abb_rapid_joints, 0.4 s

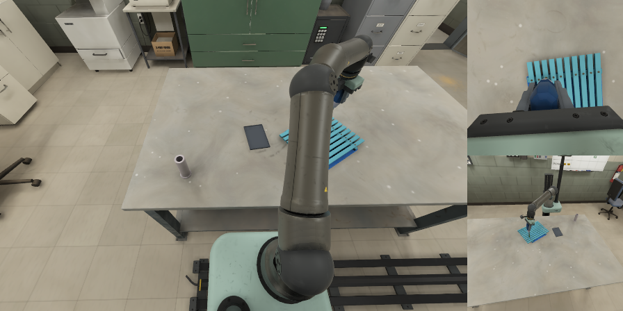R joints 1 55 -51 62 36 65 17, 660 -325 170, 13 -23 -97, -87 -49 0, 33. Torso joints 433. Base. Camera 4 149 674, 57 -1 -82, -2 -100 0
MoveAbsJ [1.1,54.5,-50.9,62.4,35.6,64.8,16.9], vmax, fine, tool0;
g_MoveTo 33.4;
Set_torso [432.9];
Set_base [0.0,0.0,0.0];

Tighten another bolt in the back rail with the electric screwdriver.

MoveAbsJ [1.6,55.4,-52.5,57.3,36.3,69.3,18.4], vmax, fine, tool0;
g_MoveTo 23.5;
